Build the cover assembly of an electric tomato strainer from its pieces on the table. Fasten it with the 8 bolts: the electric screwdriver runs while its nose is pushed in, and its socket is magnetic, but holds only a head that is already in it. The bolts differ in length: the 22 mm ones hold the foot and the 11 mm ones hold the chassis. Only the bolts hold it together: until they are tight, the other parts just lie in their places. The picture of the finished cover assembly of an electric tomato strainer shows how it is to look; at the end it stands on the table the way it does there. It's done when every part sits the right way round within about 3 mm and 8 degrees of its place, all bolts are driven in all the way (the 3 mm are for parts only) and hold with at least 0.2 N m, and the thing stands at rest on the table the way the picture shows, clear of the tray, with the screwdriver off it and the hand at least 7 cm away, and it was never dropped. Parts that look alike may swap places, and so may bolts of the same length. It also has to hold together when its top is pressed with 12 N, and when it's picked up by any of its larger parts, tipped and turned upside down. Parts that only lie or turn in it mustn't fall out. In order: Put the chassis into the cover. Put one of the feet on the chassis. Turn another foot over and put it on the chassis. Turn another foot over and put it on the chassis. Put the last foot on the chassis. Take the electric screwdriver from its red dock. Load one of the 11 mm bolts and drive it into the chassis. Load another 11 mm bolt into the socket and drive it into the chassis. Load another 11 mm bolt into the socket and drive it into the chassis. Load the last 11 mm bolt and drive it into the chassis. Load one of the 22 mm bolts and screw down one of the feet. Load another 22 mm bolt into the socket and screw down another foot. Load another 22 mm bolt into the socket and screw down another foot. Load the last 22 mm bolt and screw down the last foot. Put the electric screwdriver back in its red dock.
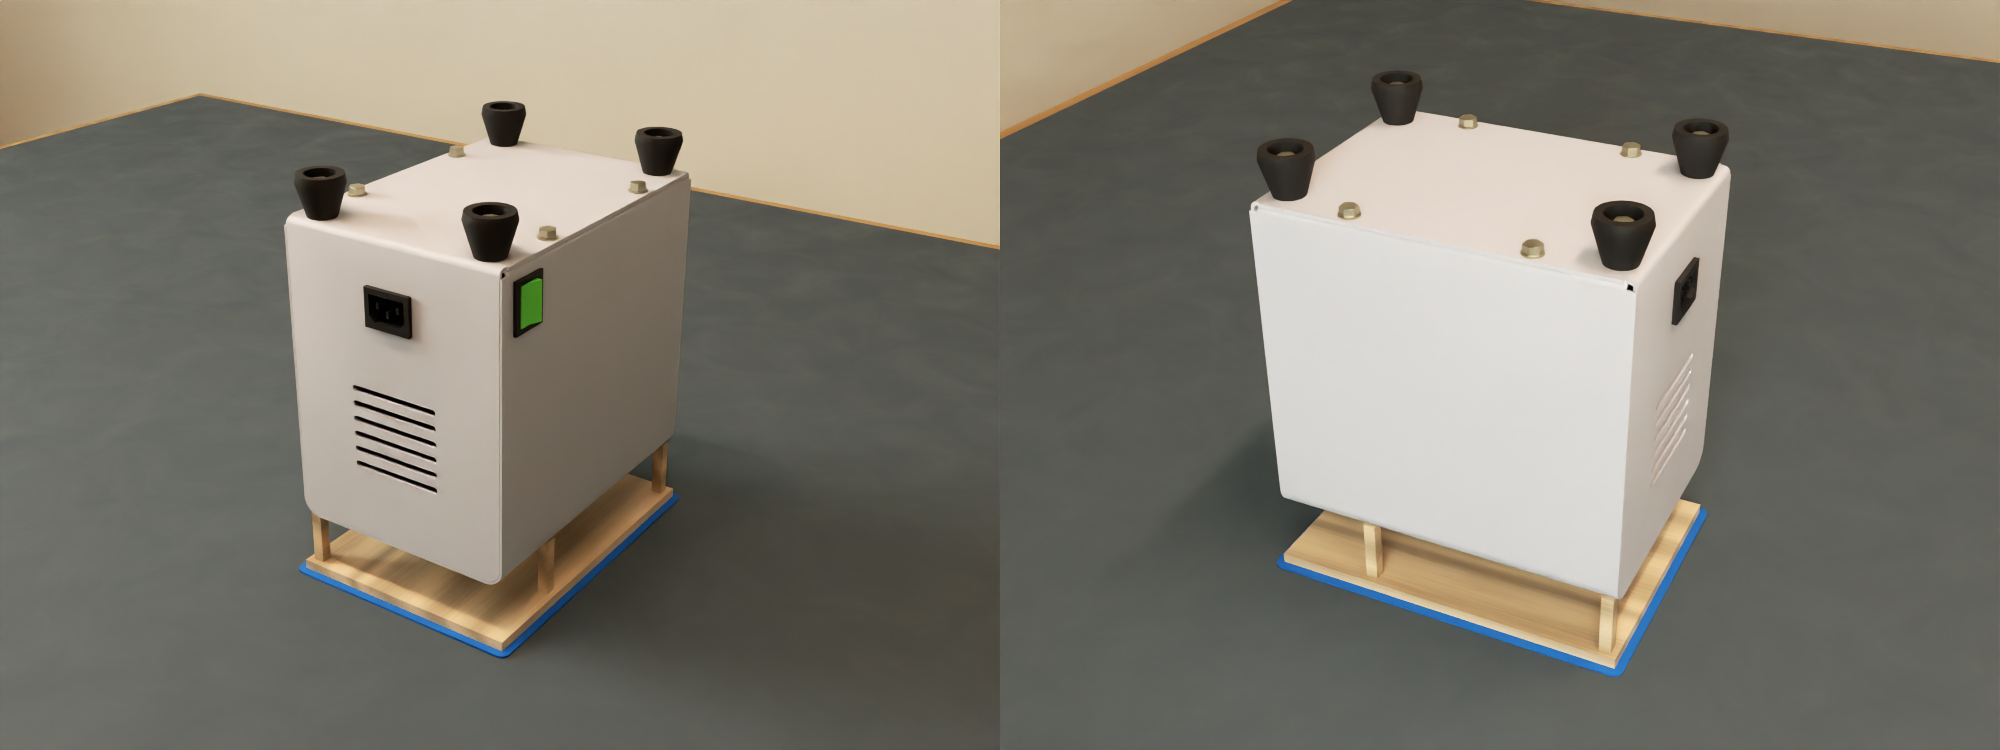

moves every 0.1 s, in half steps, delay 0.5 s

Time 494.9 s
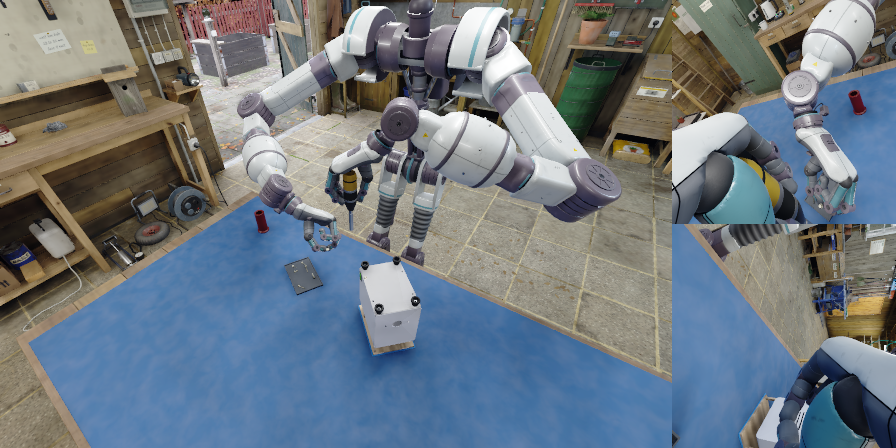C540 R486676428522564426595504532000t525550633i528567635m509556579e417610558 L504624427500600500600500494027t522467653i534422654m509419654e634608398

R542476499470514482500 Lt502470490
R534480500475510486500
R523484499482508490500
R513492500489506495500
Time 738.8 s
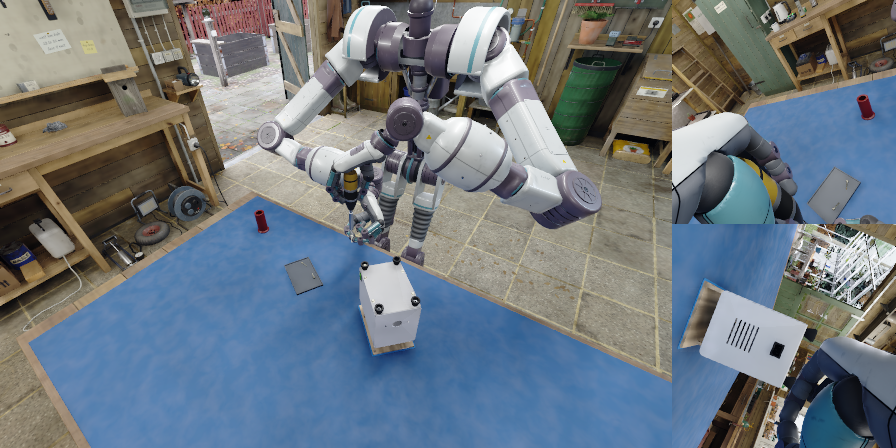C540 R503663426426520435565495424000t525550633i528567635m509555584e434633546 L504624427496600501600504496026t522467653i533423654m508418654e633619404

L502510501500520500500
L502508501500516500500
R502498501 L501506498500510500500
L500504500
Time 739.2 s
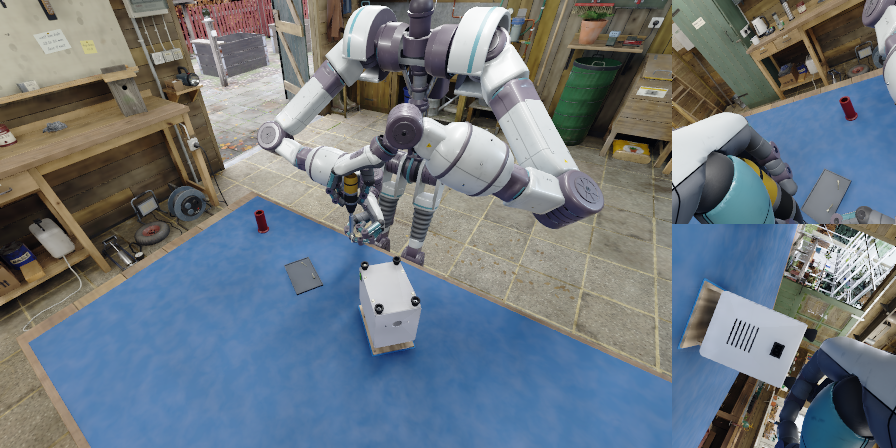C540 R503663426426520435565495424000t525550633i528567635m509555584e434633546 L504626427496600502599504484026t522467653i533423654m508418654e634619404

L500502500
L500500500
L500500500
L500502500
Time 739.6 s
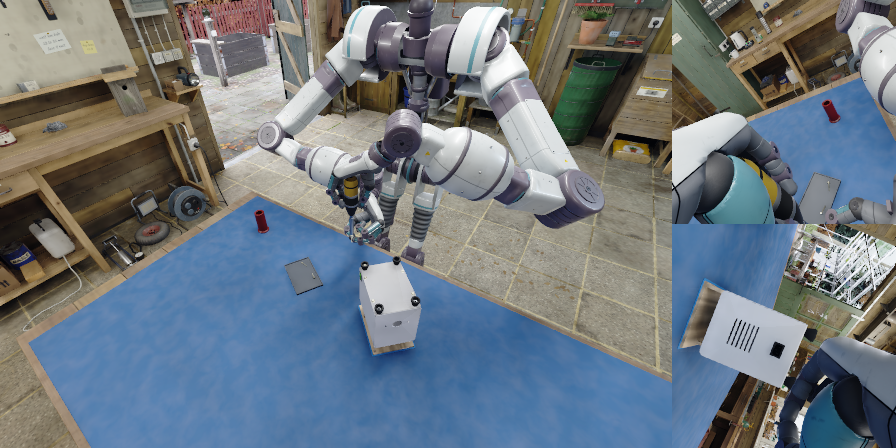C540 R503663426426520435565495424000t525550633i528567635m509555584e434633546 L505629427496600502596504471026t522467653i533423654m508418654e634619404

hold
L501500498
L501502498
L500498500
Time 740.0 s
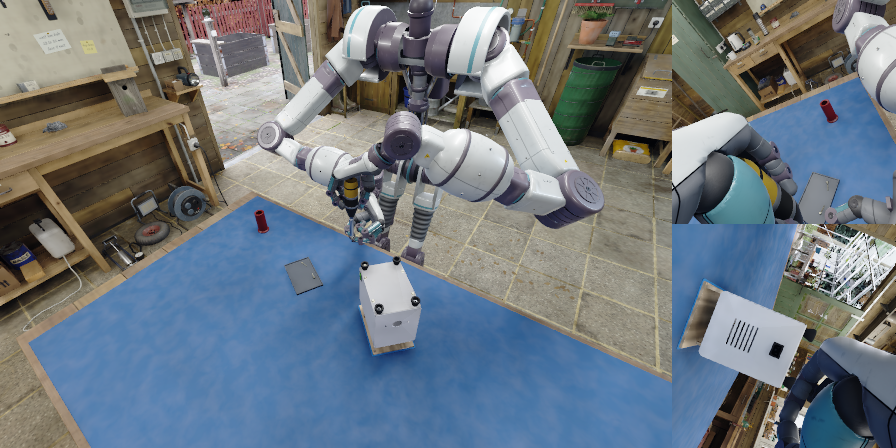C540 R504663426426520435565495424000t525550633i528567635m509555584e434633545 L505630427496600502595504471026t522467653i533423654m508418654e634619404

hold
Lt501467489
hold
hold
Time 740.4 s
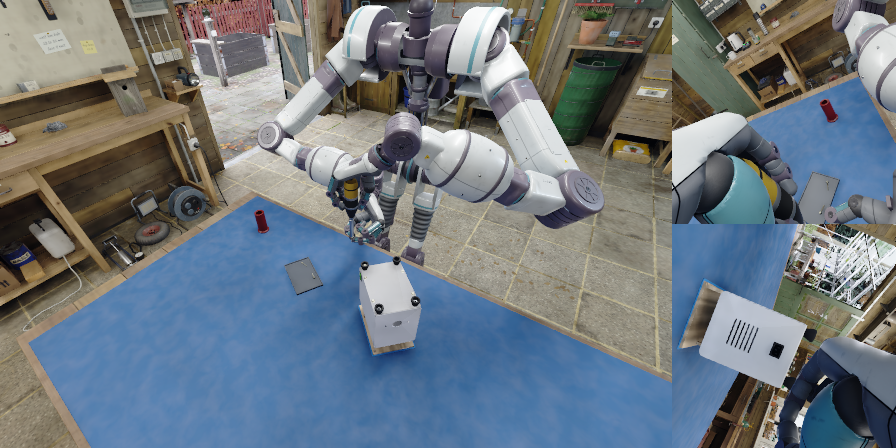C540 R504663426426520435565495424000t525549633i528567635m509555584e434633545 L505630427496600502595504471026t522467653i533423654m508418654e634619404

hold
hold
Lt501468489
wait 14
Lt500468489
hold
hold
Lt501468489
hold
hold
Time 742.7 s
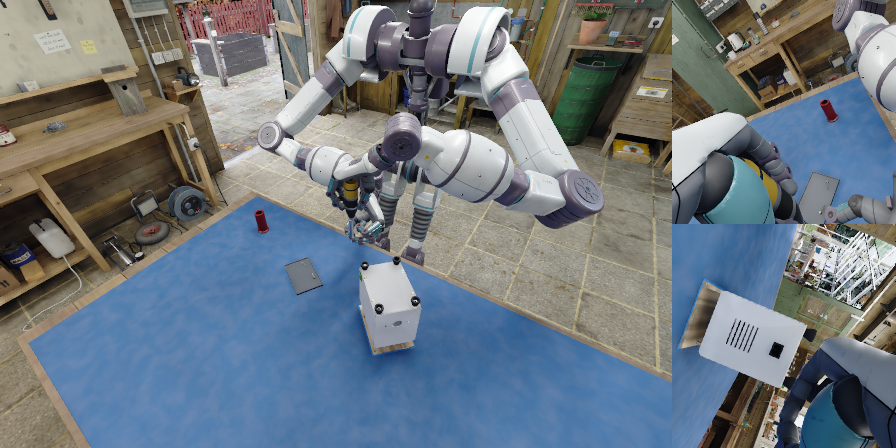C540 R504663426426520435565495424000t525549633i528567635m509555584e434633545 L505630427496600502595504471026t522467653i533423654m508418654e634619404

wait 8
L504498499t502468489
L506500500
L506500502
L501500504
L497500503
L494500500
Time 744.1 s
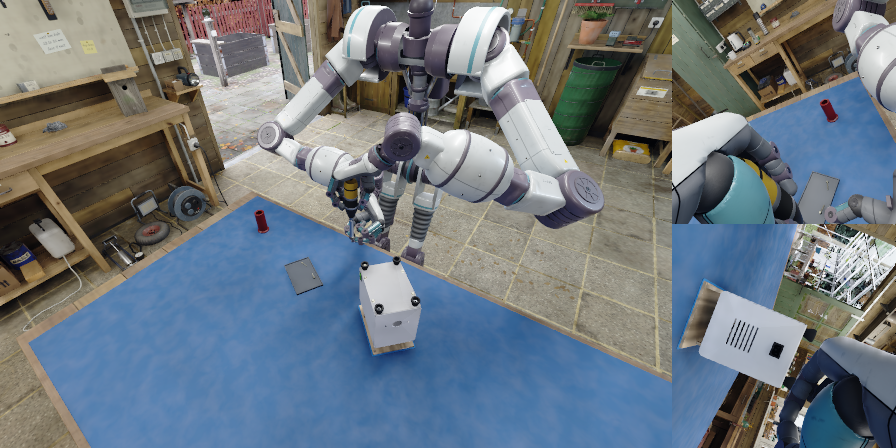C540 R504663426426520435565495424000t525549633i528567635m509555584e434633545 L505630427496600502595504471026t521467653i533423654m508418654e635619404

L497500497
L499498496
L503498497
L506498502
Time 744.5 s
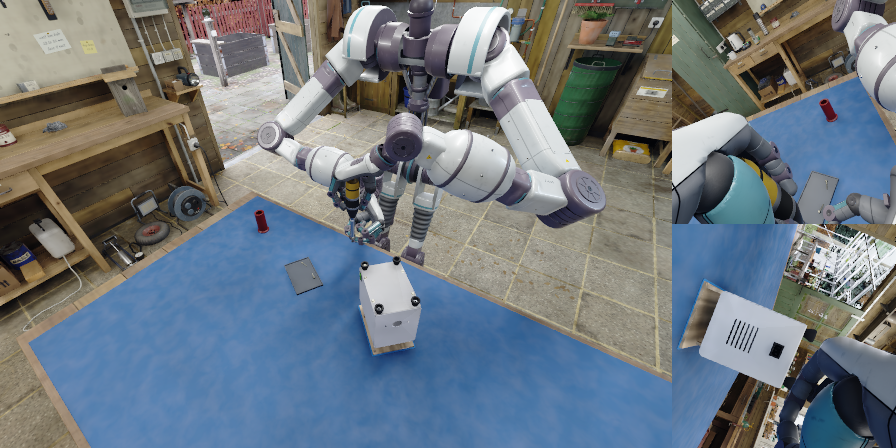C540 R504663426426520435565495424000t525549633i528567635m509555584e434633545 L505631427496600502595505471026t521467653i533423654m508418654e635619405

L503500503
L501500504
L499500502
L498500499
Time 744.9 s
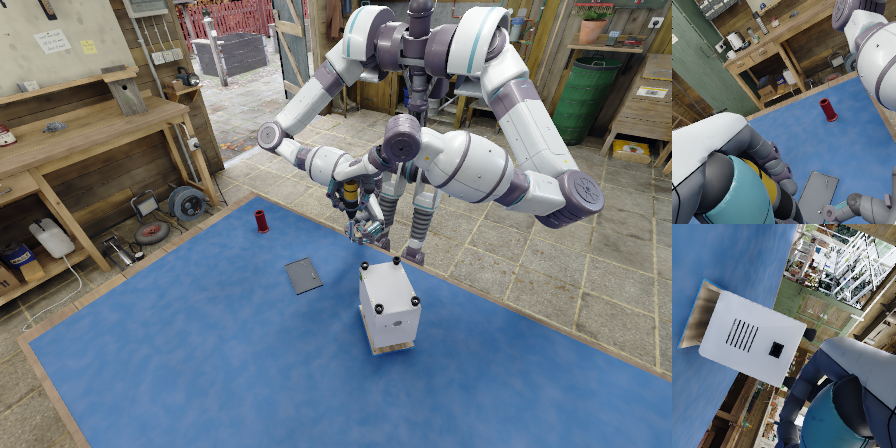C540 R504663426426520435565495424000t525549633i528567635m509555584e434633545 L505631427496600502595504471026t521467653i533423654m508418654e635620405

hold
hold
L500500500
hold
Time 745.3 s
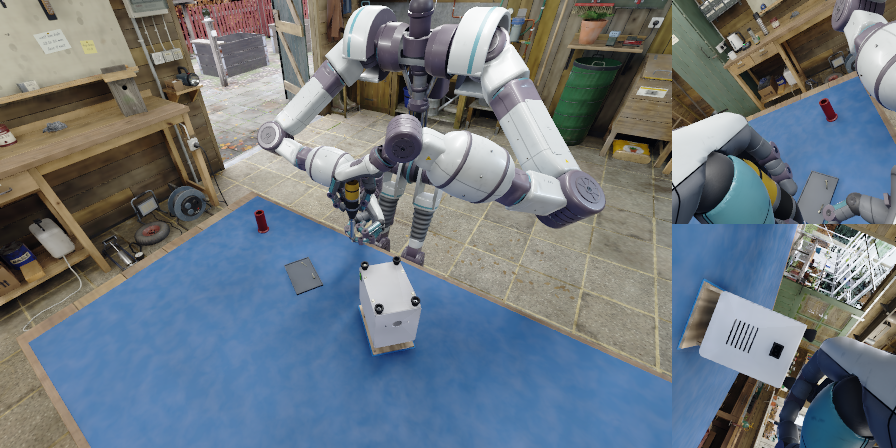C540 R504663426426520435565495424000t525549633i528567635m509555584e434633545 L505631427496600502595505471026t521467653i533423654m508418654e636620405

hold
hold
hold
hold
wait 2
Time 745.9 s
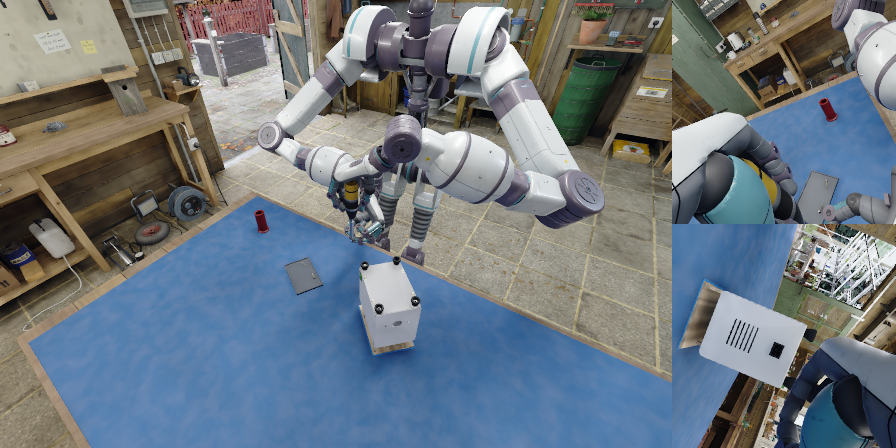C540 R504663426426520435565495424000t525549633i528567635m509555584e434633545 L505632427496600502595504471026t521467653i533423654m508418654e635620405

R500500500
R500506500
R500512500m500500499
R500518500
R500522500m500500498
R499524502
R499520502i500497498m500500498
R500510500
R500504500t500503499i500499500
hold
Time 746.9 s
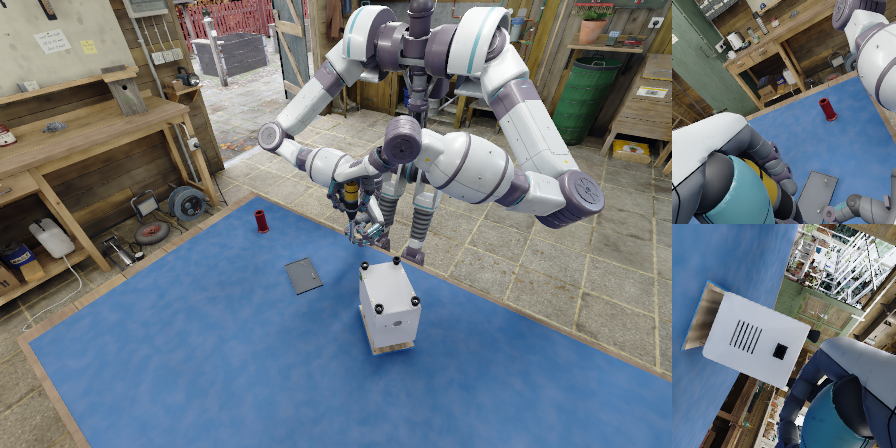C540 R503666425426519435565495424000t524549633i528567635m509555583e435634546 L505632427496600502595504471026t521467653i533423654m508418654e635620405

Lt503468489
hold
hold
Lt502468489
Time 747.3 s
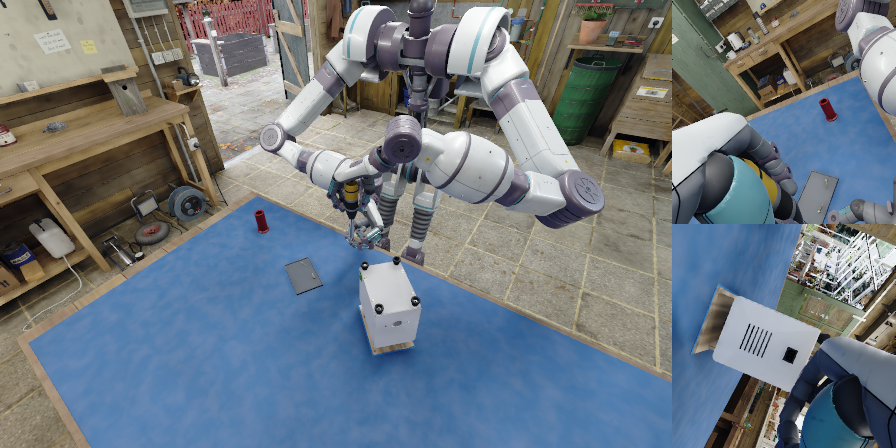C540 R503669425426520435565495424000t524550633i528565634m509555581e436635547 L505632427496600502595504471026t521467653i533423654m508418654e635620405

Rm500500501
hold
hold
hold
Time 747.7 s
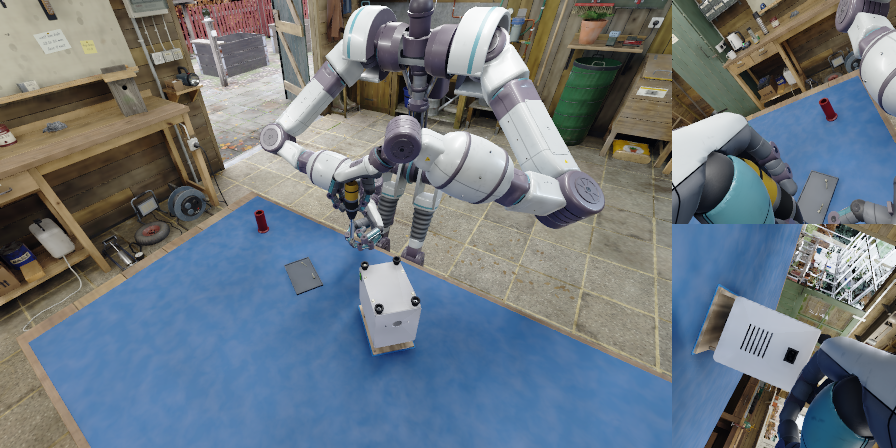C540 R503669426426520435565495424000t524551633i528565635m509555581e436635547 L505632427496600502595504471026t522467653i533423654m508418654e635620405

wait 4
Lt501468489
hold
hold
hold
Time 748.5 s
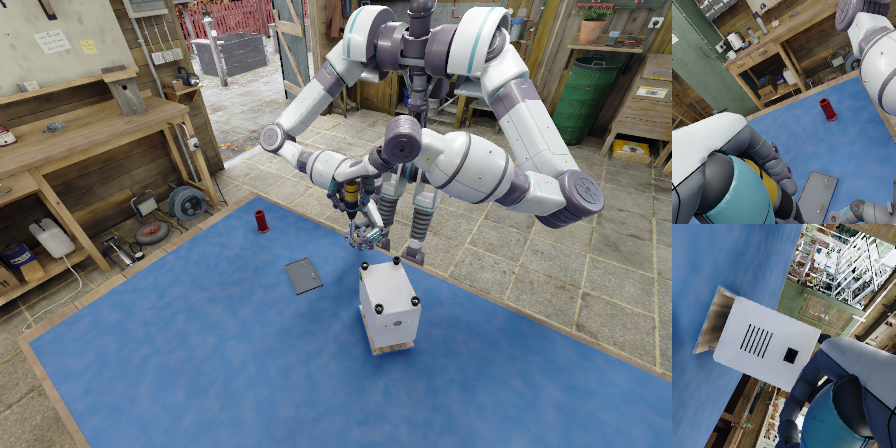C540 R503669426426520435565495424000t524551633i528565635m509555582e436635547 L505632427496600502595504471026t522467653i533423654m508418654e635620405

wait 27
Li498511497
hold
Lm500519492
Li498512496
Lt500469489
Lt500470490m499518493
Li498511497
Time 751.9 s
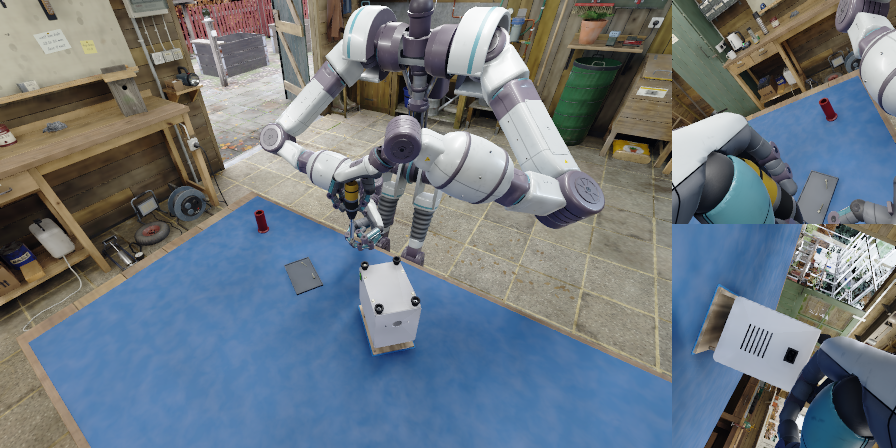C540 R503669426426520435565495424000t524551633i528565635m509555582e436635547 L505632427496600502595504471026t522467653i533423654m508418654e635620405

Lt501470490i498510497
hold
Lt502471490
Lt502472491
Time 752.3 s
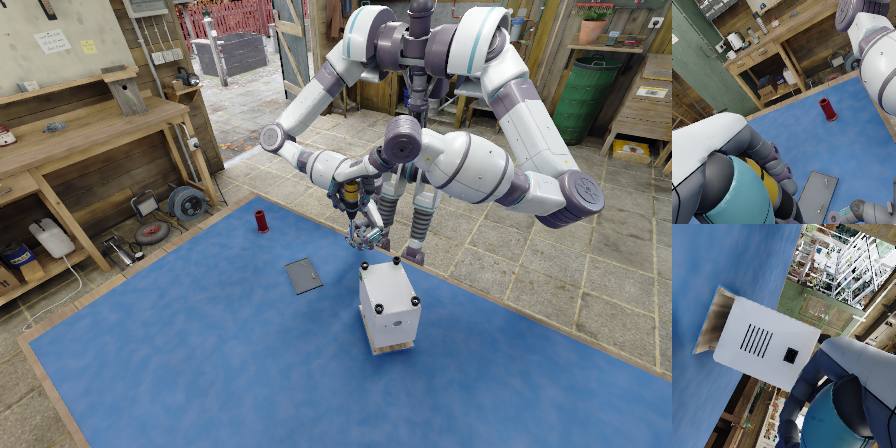C540 R503669426426520435565495424000t524551633i528565635m509555582e436635547 L505632427496600502595504471026t521467653i533423654m509418654e635620405

hold
hold
hold
hold
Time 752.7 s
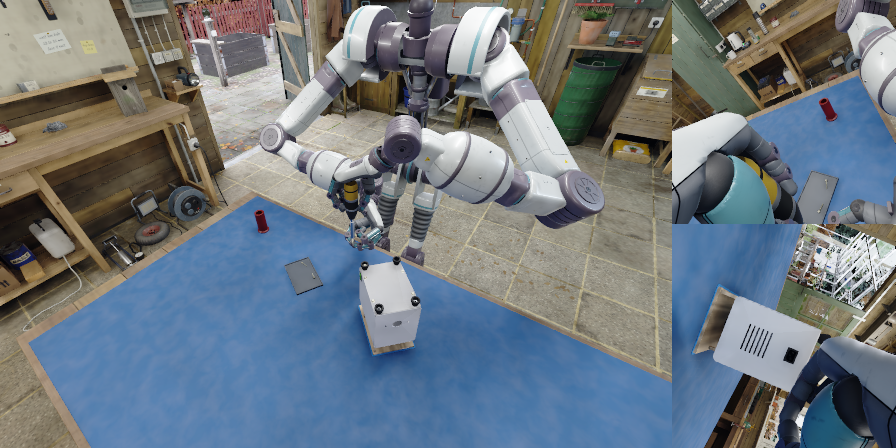C540 R503669426426520435565495424000t524551633i528565635m509555582e436635547 L505632427496600502595504471026t521467653i533423655m509418655e635620405

R501500503 L500496500
R508506513501502496500t500501499i500501500m500500502e504506501 L504486495i499510497m499518493
R517512526500506492500t500497500i499504501m500499507 L509474486
R504516528501512484500t500494500i499506501m499500508 L520472471
R479518521501518475500i499506500m499500508 L531478455
R464518514503520470500m500499504e500504527 L535484442t502473492
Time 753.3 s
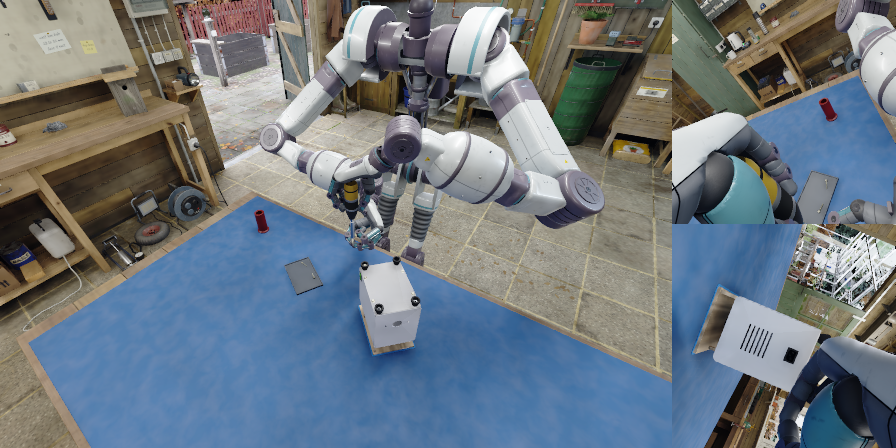C540 R503669426426520435565495424000t524551633i528565635m509555582e436635547 L505632427496600502595504471027t521467653i533423655m509418655e635620405

R460520515504520468500t500498500m500500503 L535488435i498509497
R458518514503522470500 L537488436
R458520514503522470500 L539490437
R457516512503522470500e495498524 L541486437
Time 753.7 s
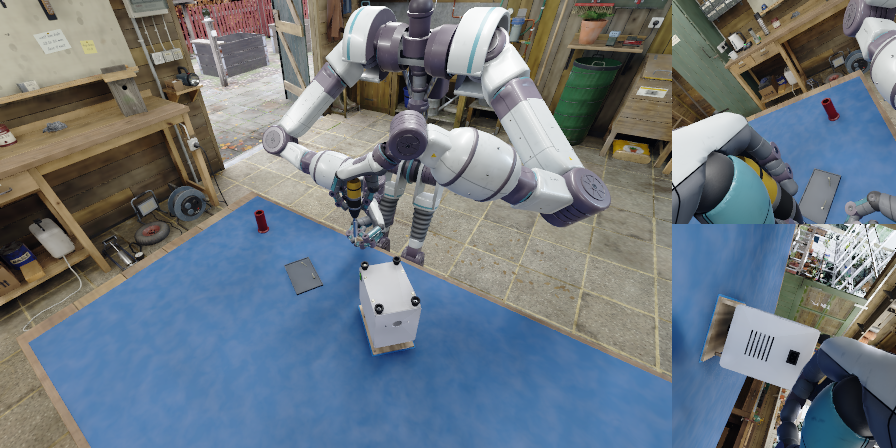C540 R503673431424529441558488419000t524546633i527571635m508554590e438639551 L509627421496600502595504471026t521467653i534423655m509418655e639616403

R458516512503520470500 L543484438498500499500
R460516513503520470500 L541486435t502472491
R460518515503522470500 L539490435i498510497
R458516512503522470500 L537488434
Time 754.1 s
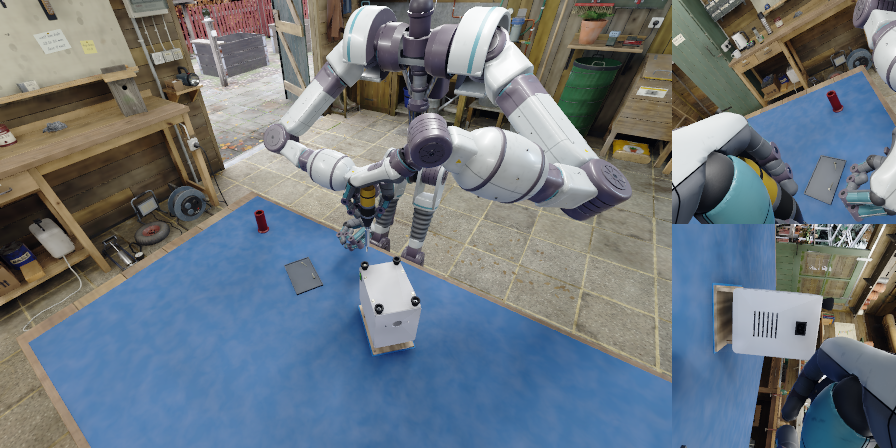C540 R495678434425546453543480412000t524544633i527573635m508554593e438639556 L515625409496600502595505470027t522467653i534423655m509418655e646612404

R458518512503522470500e491492522 L537486434t502471490m499518492
R457516512503520470500 L537486434499500497500t502470490i498511496
R458516512503520470500 L535486435
R458518514503522470500 L534484437m500519492
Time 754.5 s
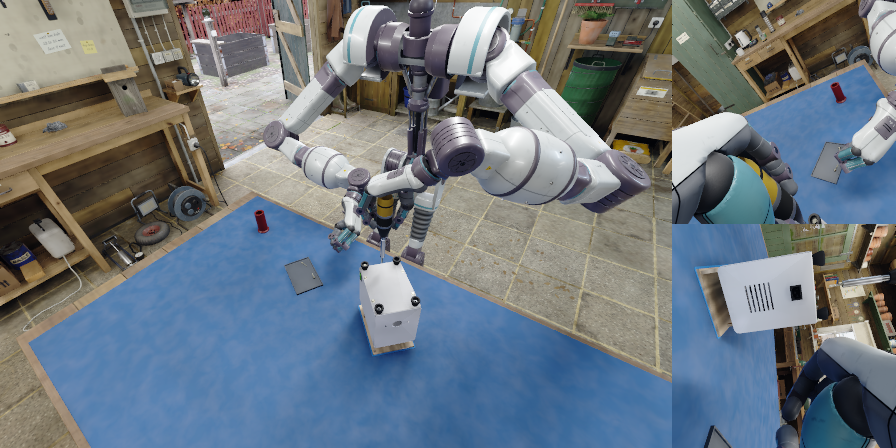C540 R486682437432564465523474406000t524544633i527573635m508554593e437638562 L524623395496600502595505470027t522467653i534423655m509418655e653607404

R458520514503522470500 L536486440t502469490
R458518514503520470500 L530502451t502468489i498512496m500520491
R456518513503520470500e486482525 L522520465
R456520513504522468500 L510528482t502469489m499519491
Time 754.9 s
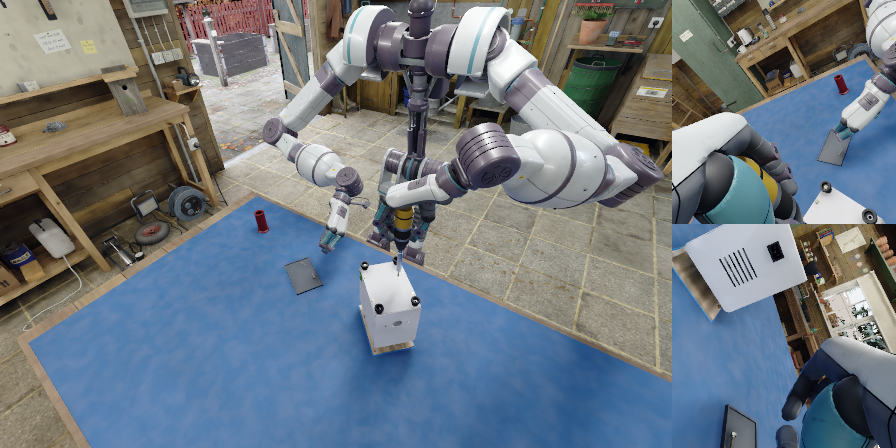C540 R478686440444579477502473404000t524544633i527573635m508554593e435637567 L532620381496600502595504470026t522467653i534423655m508418654e658603404

R453518515504522468500 L502526492t502469490i498511496m498519492
R453518517503520470500 L498514499
R453522517503520470500
R455524517503520470500e488480526
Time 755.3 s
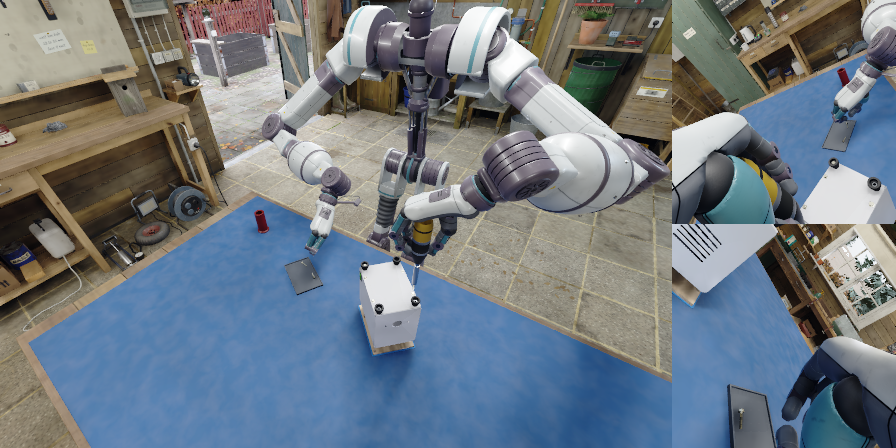C540 R468692444463592488479479405000t524544633i527573635m508554593e433634574 L540621368496600502595504470026t522467653i534423654m510418654e660601404

R459528517502518473500 L500498500i498511497
R474534509502512482500
R494540500500506492500
R501526496 Lt501470490
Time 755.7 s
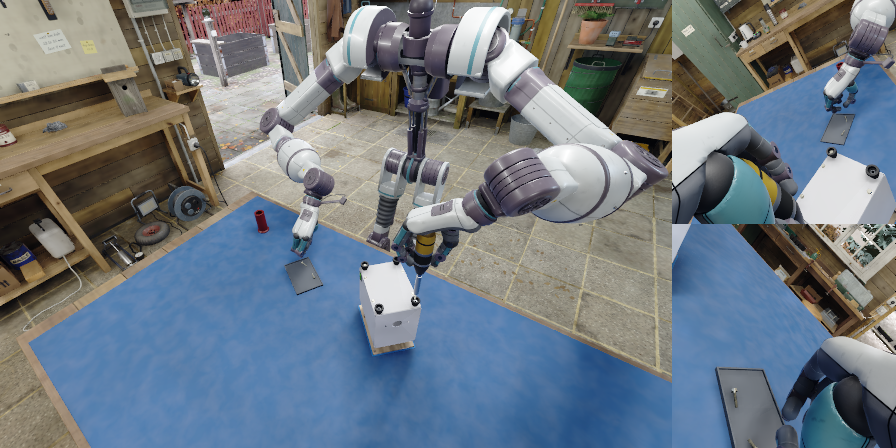C540 R460696447481598494462487408000t524544633i527573635m508554593e431632579 L540625367497600501595504470026t522467653i534423654m509418654e660602405

Lm500518492
R500500500500500500500 Lt501471491i498510497
hold
Lt501472491m499517493
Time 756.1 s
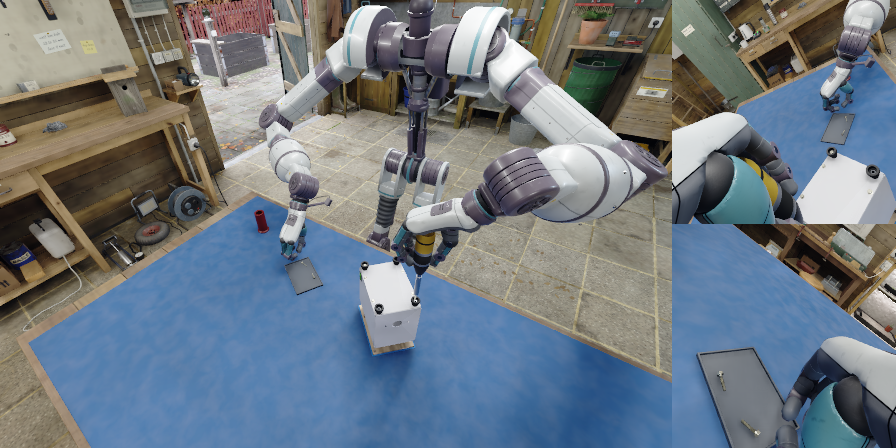C540 R454704450498600497450496413000t524544633i527573635m508554593e430630583 L540625367497600501595503470026t522467653i534423655m509418654e660602405

hold
hold
hold
hold
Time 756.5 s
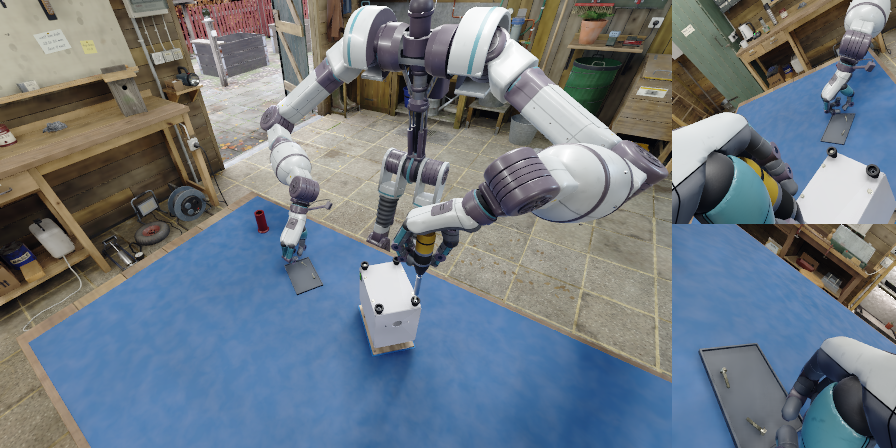C540 R455705449498600497450496413000t524544633i527573635m508554593e431631582 L540625367497600501595503470026t522467653i534423655m510418654e660602405

hold
hold
hold
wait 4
Lt502472491
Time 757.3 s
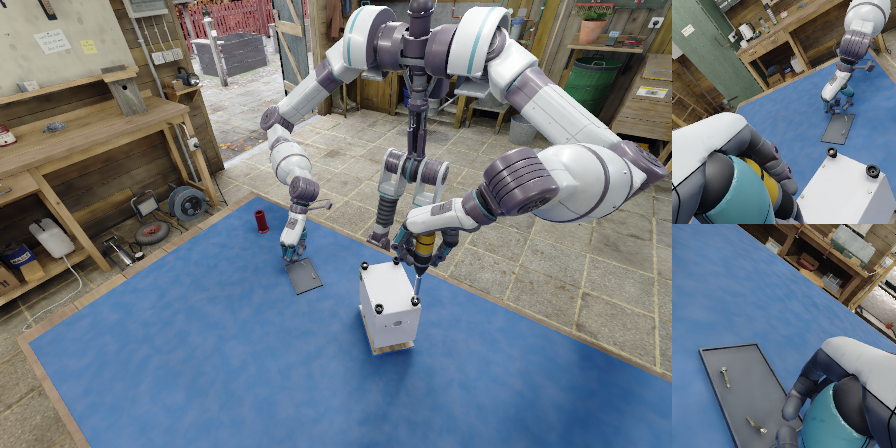C540 R454705449498600497450496413000t524544633i527573635m508554593e431631582 L540625367497600501595503470027t522467653i534423655m510418654e660602405

hold
hold
hold
hold
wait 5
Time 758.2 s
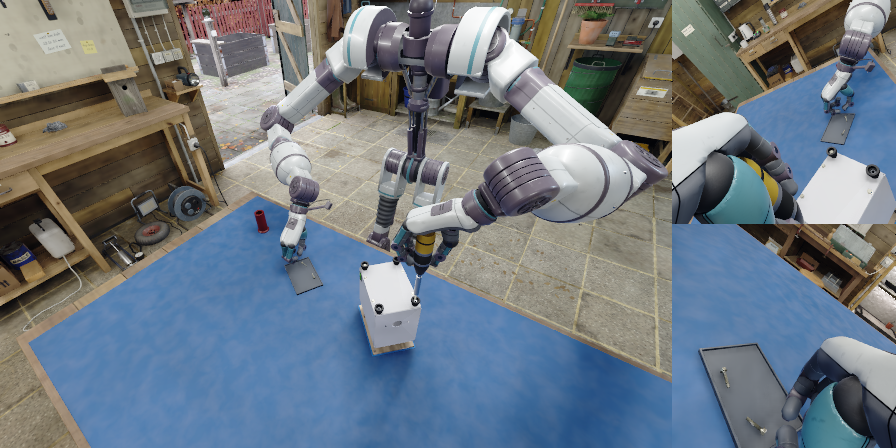C540 R454705449498600497450496413000t524544633i527573635m508554593e431631582 L540625367497600501595503470027t522467653i534423655m510418654e660602405

hold
hold
hold
hold
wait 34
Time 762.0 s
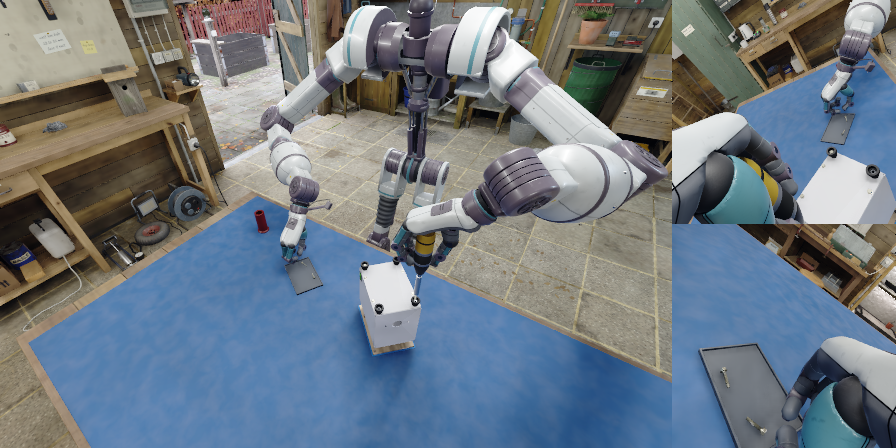C540 R454705449498600497450496413000t524544633i527573635m508554593e431631582 L540625367497600501595503470027t522467653i534423655m510418654e660602405

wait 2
L502500501
L503504503
L503506503
L502504501
L502502501
L502502501
L502502501
L500502500
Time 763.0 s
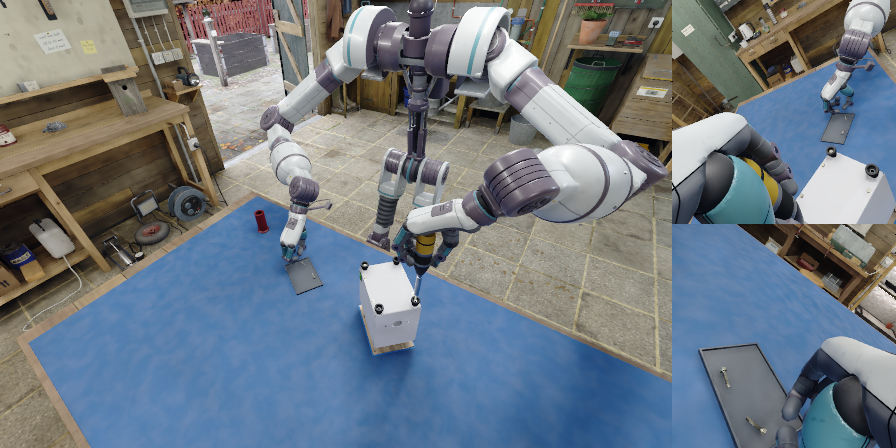C540 R454705449498600497450496413000t524544633i527573635m508554593e431631582 L540626367497600501595503470027t522467653i534423655m510418654e661602405

L500502500e504494499
L500498500t502471491m498518493
hold
hold
